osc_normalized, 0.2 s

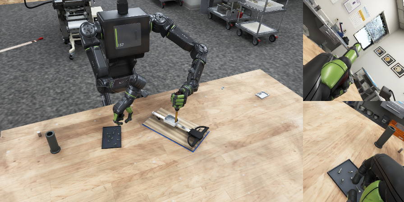R 554 -178 79, 23 -3 -97, 17 -98 7, 3, tips 18 34 106, 18 60 108, 7 44 74, -10 40 66, -22 39 59. L 592 34 217, -1 -99 13, -99 0 -13, 0, tips 67 -95 80, 21 -40 77, 5 -35 72, -11 -34 70, -29 -46 76. Base. Camera 1404 -378 907, -73 30 -62, 37 93 1

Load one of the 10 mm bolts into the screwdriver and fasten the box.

[-0.012, -0.232, -0.056, 0.068, 0.013, -0.340, 0.95, 0.000, 0.000, 0.000, 0.000, 0.000, 0.000, 0.000, 0.000, 0.000, 0.000, 0.000, 0.000, 0.000, 0.000, 0.000, 0.000, 0.000, 0.000, 0.000, 0.000, 0.000, 1.00, 0.000, 0.000, 0.000, 0.000, 0.000, 0.000, 0.000, 0.000, 0.000, 0.000, 0.000, 0.000, 0.000, 0.000, 0.000, 0.000, 0.000, 0.000]
